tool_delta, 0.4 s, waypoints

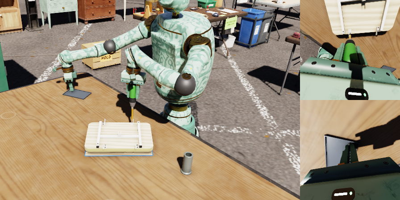R -447 833 1683, 11 99 2, -15 0 99, 4. L -45 656 1286, 0 100 0, -97 0 23, 33. Base. Camera 849, 3 47 88, 100 -6 0

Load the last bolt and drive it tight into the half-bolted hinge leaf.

R499501500500500500497 L500500499500500500490 B500500500
